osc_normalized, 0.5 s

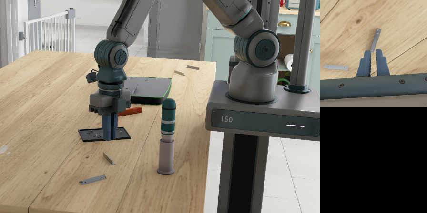R 363 -375 75, 0 0 -100, -84 54 0, 10. Base. Camera 1692 -33 581, -94 -15 -29, -17 98 4

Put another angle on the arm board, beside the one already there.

[-0.148, -0.096, 0.000, -0.004, 0.008, -0.084, 0.82, 0.047, 0.001, 0.061]
